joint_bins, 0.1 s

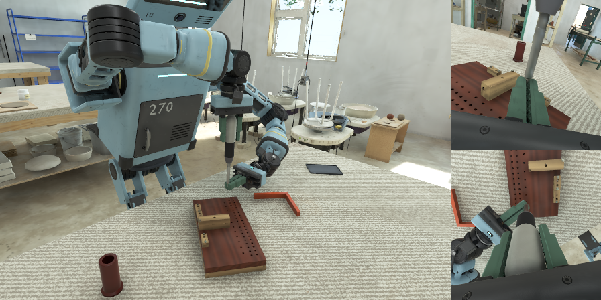R joints 132 14 -101 108 -72 79 114, 386 -1 1042, 0 0 -100, -41 -91 0, 35. L joints 62 43 -81 101 -16 32 -120, 384 9 876, 0 -100 -4, -100 0 1, 3. Torso joints 453. Base. Camera 907 -564 1303, -64 67 -37, 71 70 4

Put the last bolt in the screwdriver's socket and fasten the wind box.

127 128 127 128 127 127 128 2 128 128 128 128 128 128 128 12 128 128 128 128
